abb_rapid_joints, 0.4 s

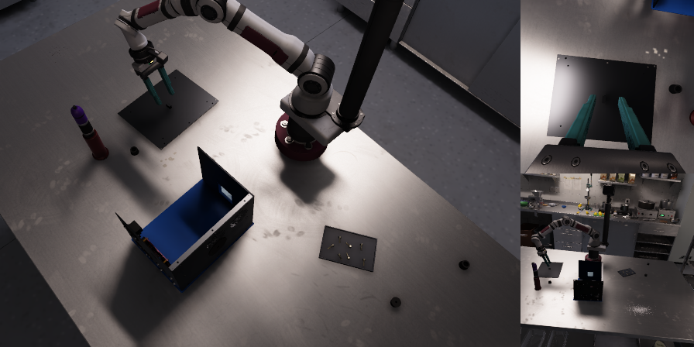R joints 60 56 68 -18 88 -6, 248 -361 70, -4 34 -94, 99 12 0, 42. Camera 618 413 1078, -35 -33 -88, -73 68 4
MoveAbsJ [59.9,56.2,68.1,-17.6,88.3,-6.4], vmax, fine, tool0;
g_MoveTo 42.0;

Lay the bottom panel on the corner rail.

MoveAbsJ [60.2,58.0,68.5,-16.6,85.6,-5.9], vmax, fine, tool0;
